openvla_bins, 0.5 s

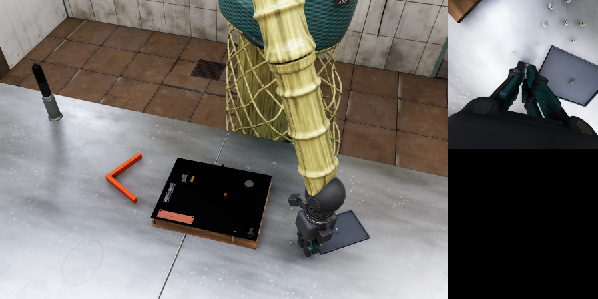R 217 245 1108, -1 65 76, 91 -30 27, 7. Base. Camera 1762, 0 -69 -73

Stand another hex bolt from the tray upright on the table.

128 129 130 128 128 128 18 128 128 128
